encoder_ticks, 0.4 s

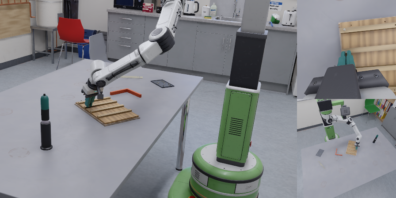R joints -105 67 121 75 -101 -44 65, 635 345 43, 36 -24 -90, -48 -88 4, 6. Torso joints 535. Base. Camera -172 1807 682, 30 -89 -34, -94 -34 7
858,2808,3420,2902,904,1551,2787,6,535,0,0,2048

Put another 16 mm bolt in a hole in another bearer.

859,2805,3421,2901,907,1552,2784,4,535,0,0,2048
